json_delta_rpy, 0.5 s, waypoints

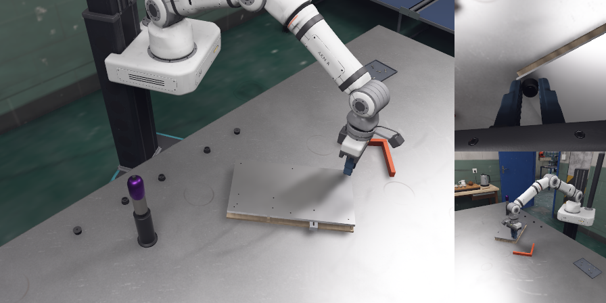R 691 -313 820, 1 0 -100, -24 -97 0, 18. Base. Camera 628 -1152 1651, -22 67 -71, 95 31 0

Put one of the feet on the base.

{"arm": {"position": {"x": -5.7, "y": 0.8, "z": -11.5}, "grip": 0.12}, "base": {"forward": 0.2, "left": 0.0, "turn_left": 0.0}}
